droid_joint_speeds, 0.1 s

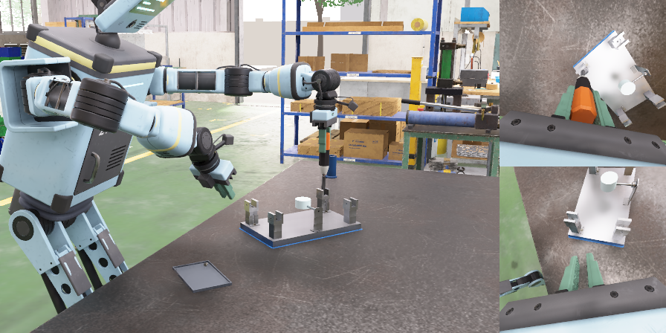R joints 115 41 -115 116 -106 30 12, 460 -56 146, 21 58 -78, 94 -34 0, 15. L joints 110 20 -81 39 -98 93 11, 675 262 224, 1 0 -100, -15 -99 0, 30. Torso joints 446. Base. Camera 919 -1448 558, -27 94 -22, 96 27 0

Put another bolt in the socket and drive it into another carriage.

[0.00, 0.00, 0.00, 0.00, 0.00, 0.00, 0.00, 0.87, -0.01, -0.02, 0.00, -0.04, 0.00, -0.01, -0.02, 1.00, 0.000, 0.000, 0.000, 0.00]
